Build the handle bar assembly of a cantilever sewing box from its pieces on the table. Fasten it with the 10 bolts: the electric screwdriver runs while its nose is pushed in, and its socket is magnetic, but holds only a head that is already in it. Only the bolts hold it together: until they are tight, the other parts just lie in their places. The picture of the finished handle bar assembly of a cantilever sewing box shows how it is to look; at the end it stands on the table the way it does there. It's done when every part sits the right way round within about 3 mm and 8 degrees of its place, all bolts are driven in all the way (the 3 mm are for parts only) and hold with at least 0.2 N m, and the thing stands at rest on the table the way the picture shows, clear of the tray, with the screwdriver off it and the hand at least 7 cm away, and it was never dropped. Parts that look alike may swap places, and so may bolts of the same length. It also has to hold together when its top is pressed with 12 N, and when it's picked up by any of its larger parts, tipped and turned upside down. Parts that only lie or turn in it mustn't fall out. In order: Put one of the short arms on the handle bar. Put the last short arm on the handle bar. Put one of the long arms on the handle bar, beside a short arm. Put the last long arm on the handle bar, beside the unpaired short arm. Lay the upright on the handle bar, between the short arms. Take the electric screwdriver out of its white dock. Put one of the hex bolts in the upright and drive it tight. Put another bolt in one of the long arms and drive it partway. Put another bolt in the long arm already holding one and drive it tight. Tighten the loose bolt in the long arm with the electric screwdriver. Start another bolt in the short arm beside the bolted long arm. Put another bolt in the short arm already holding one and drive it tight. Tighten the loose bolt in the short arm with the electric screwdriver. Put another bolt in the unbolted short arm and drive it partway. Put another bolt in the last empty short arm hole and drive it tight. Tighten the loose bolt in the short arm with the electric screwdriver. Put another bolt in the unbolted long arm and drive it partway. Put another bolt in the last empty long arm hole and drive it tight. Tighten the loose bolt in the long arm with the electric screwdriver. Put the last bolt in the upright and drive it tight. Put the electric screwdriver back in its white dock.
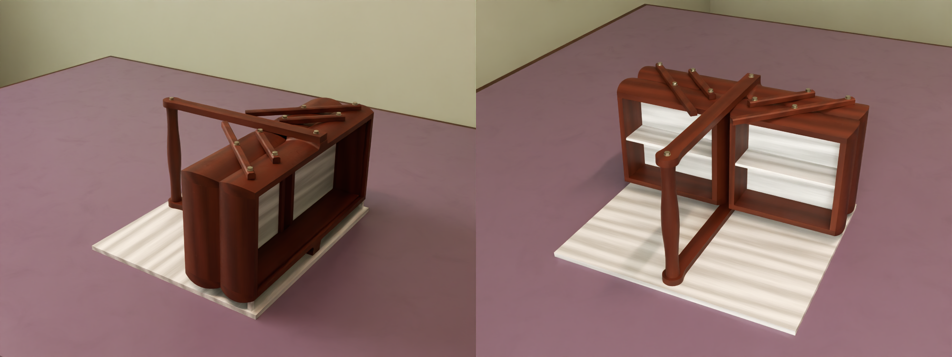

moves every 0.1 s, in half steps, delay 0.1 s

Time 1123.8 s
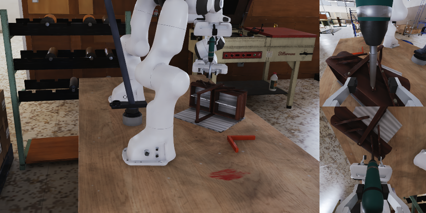C520 R573574704501600500400501504030e526512594 L574615705487514402401500513056e505515753

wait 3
R500502500
R500498500
R498494500
hold
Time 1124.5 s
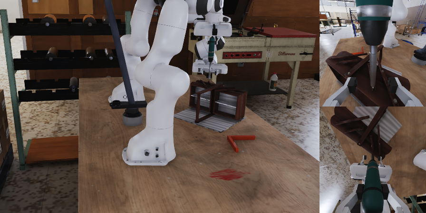C520 R573574704501600500400501504030e526512594 L574615705487514402401500513056e505515753

R500496500
hold
hold
hold
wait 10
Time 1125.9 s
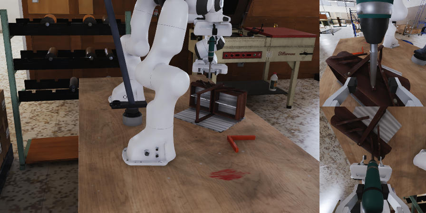C520 R573573704501600500400501504030e526512594 L574615705487514402401500513056e505515753

R498498501
hold
R498500501
R500502500
R500502500
R500502500
